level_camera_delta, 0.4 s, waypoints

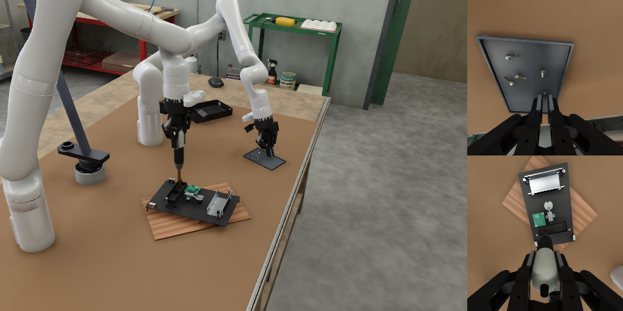R -136 596 1085, 2 100 0, -46 1 -89, 30. L 193 795 1389, 28 94 -21, 61 0 80, 8. Camera 829, 3 51 86, 100 -6 0

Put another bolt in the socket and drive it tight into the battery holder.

R500501500500500500490 L500504500500500500501
